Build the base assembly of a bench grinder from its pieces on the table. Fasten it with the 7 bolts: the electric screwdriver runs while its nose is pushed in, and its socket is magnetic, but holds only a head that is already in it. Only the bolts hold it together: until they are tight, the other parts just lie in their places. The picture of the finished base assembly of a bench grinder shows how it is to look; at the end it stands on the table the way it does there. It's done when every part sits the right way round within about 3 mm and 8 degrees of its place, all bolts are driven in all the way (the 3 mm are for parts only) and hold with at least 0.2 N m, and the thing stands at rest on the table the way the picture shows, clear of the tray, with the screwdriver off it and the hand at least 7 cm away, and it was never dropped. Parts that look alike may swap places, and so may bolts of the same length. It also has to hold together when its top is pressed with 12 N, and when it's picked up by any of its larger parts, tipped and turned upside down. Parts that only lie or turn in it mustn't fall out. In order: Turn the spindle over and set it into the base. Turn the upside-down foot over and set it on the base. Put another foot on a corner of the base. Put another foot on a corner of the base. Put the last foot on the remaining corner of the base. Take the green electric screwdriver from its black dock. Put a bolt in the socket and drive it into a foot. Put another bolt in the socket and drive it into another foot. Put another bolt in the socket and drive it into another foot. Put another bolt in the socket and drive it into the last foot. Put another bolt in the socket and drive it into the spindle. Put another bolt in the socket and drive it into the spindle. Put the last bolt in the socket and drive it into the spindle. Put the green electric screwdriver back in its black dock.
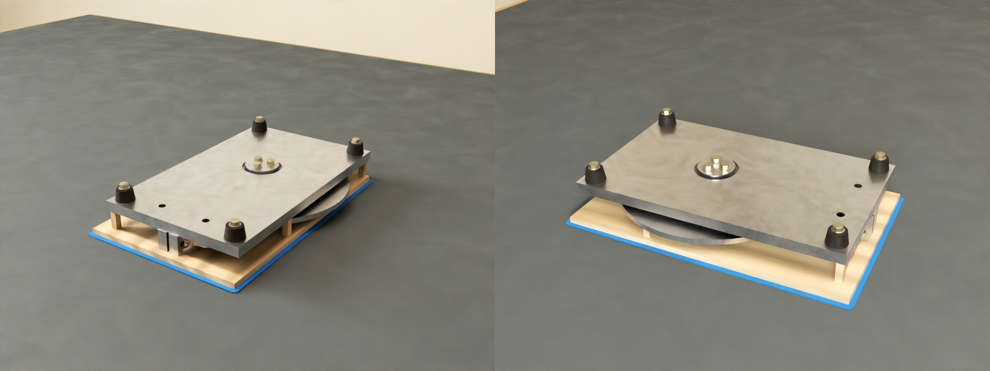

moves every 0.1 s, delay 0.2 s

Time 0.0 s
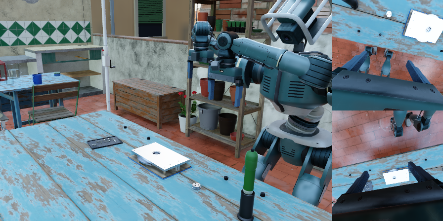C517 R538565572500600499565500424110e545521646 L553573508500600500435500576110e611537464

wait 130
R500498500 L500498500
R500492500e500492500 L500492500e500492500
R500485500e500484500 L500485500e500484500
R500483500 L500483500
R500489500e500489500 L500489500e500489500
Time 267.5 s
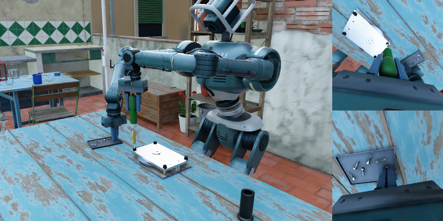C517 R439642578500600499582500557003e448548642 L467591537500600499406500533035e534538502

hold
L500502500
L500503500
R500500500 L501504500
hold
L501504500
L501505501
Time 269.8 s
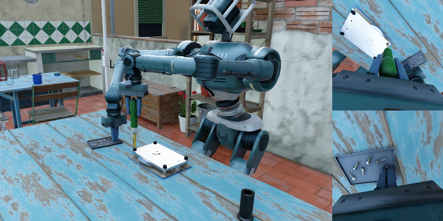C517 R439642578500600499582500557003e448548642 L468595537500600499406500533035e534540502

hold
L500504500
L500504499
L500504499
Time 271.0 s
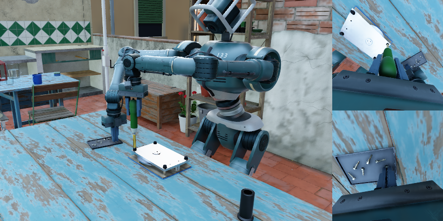C517 R439642578500600499582500557003e448548642 L467596537500600499406500533035e534540502

hold
L500504500
L500505500
hold
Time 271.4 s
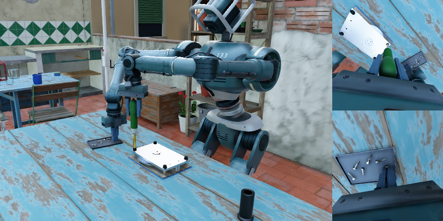C517 R439642578500600499582500557003e448548642 L467596537500600500406500533035e534541502

hold
L500505500
hold
hold
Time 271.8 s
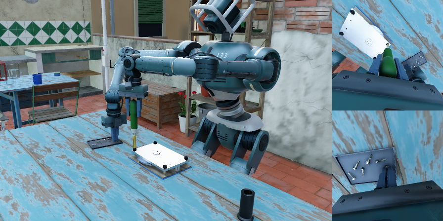C517 R439642578500600499582500557003e448548642 L468596537500600499406500533035e534541502

L500505500
hold
hold
L499505500
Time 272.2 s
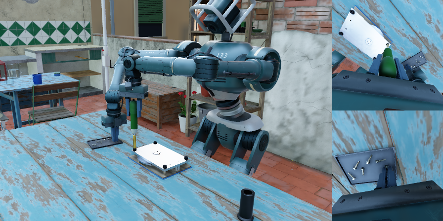C517 R439642578500600499582500557003e448548642 L468596537500600499406500533035e534541502

hold
L500505500
L500505500
hold
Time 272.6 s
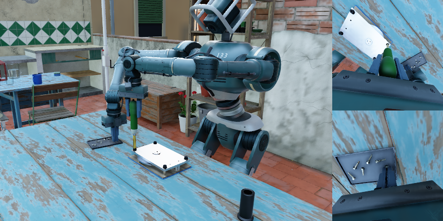C517 R439641578500600499582500557003e448548642 L467597537500600499405500533034e534541502

hold
hold
hold
hold
L500506500
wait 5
Le500510499
hold
hold
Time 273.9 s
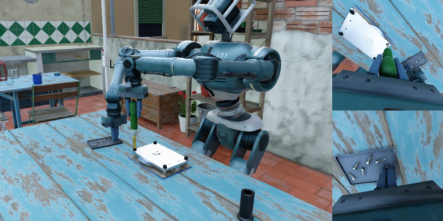C517 R439641578500600499582500557003e448548642 L468597537500600499406500533034e534541502

hold
hold
hold
hold
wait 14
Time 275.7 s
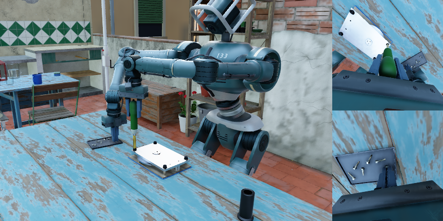C517 R439641578500600499582500557003e448548642 L468597537500600499406500533034e534543502

hold
hold
hold
hold
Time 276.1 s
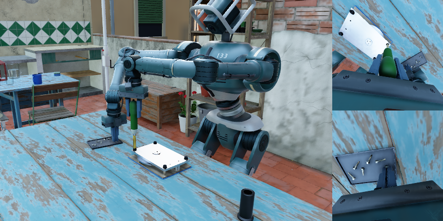C517 R439641578500600499582500557003e448548642 L468597537500600499406500533034e534543502

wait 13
R500500500 L500505500
R499494500 L499497500
R499486500500499499500 L499487499
R501480494497491498500 L497475490
R504478488492481496500 L496464478
R507484484488473495500 L495463469
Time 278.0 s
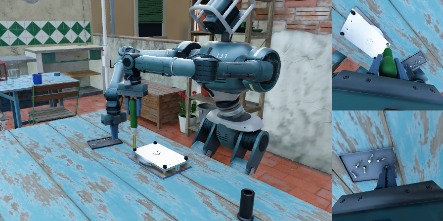C517 R439638577501600499581500559003e448547643 L467594536500600499406500533034e534542502

R509492481485467495500e501502508 L493467466
R509496480482465497500 L493476471
R509495479480465498500 L496484479
R509495480480466500500 L499493490
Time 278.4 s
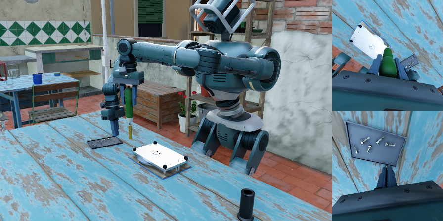C517 R442632570511598483550510586003e449547647 L464579523500600500406500533034e535535501

R510494480479466502500 L499496497
R510494480477467504500
R509494480476468506500 L500499500
R509493480475469507500
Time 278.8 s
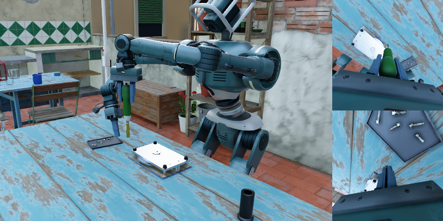C517 R446629561523590463503538593003e450551649 L463576519500600499406500533034e535532501

R509493479474471509500
R509494479473472510500
R509495479472473512500
R510495480471475513500
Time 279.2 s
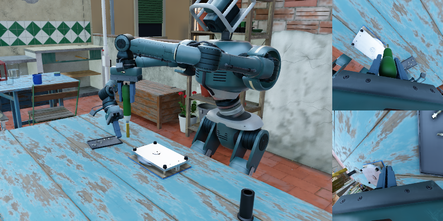C517 R449627552534576444460565565003e451557650 L463576519500600499406500533034e535532501

R510494481470477514500
R509493481469479516500
R509493480469481517500
R509493480469483518500
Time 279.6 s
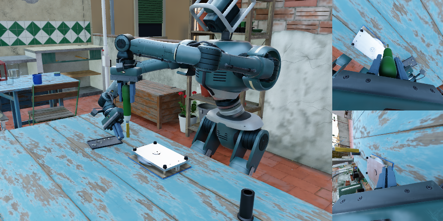C517 R452624544542557430431570516003e452567649 L463576519500600499406500533034e535532501

R509492481468484519500e507526492
R510492482467486519500
R510492482467489519500
R510493481469492519500
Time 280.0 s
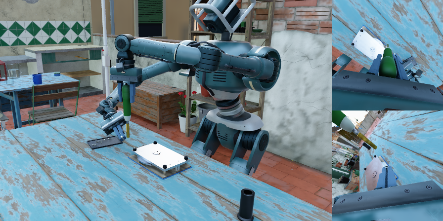C517 R456621535548536420416544469003e455578647 L463576519500600499406500533034e535533501

R510495479473494517500
R510497480483496511500
R510498482493499504500
R507498489
